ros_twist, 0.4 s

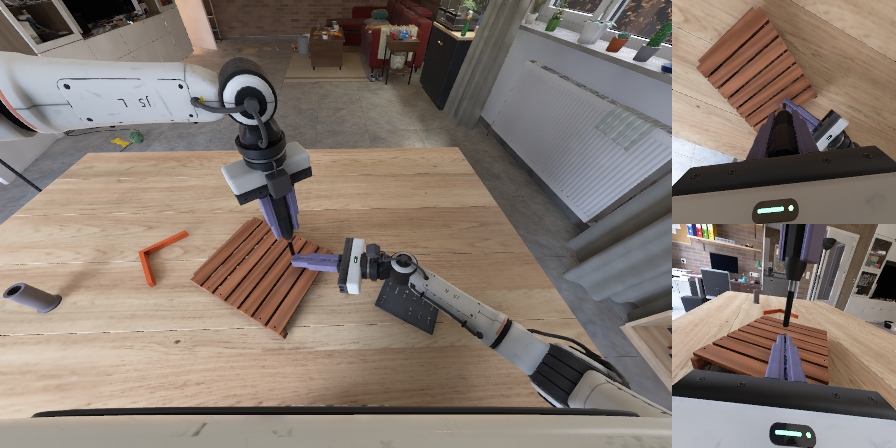R 444 98 80, 17 97 -15, 98 -18 -1, 2. L 445 106 214, 0 0 -100, 57 -82 0, 29. Base. Head 0 50. Camera 147 0 579, 64 0 -77, 0 -100 0

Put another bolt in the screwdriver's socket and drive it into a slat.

right_twist: {linear: {x: 0.000, y: -0.001, z: 0.003}, angular: {x: 0.04, y: -0.01, z: 0.00}}
right_gripper: {position: 0.000}
left_twist: {linear: {x: -0.004, y: 0.004, z: -0.005}, angular: {x: 0.00, y: 0.00, z: 0.00}}
left_gripper: {position: 0.000}
cmd_vel: {linear: {x: 0.000, y: 0.000}, angular: {z: 0.000}}
head: {pan: 0.00, tilt: 0.00}
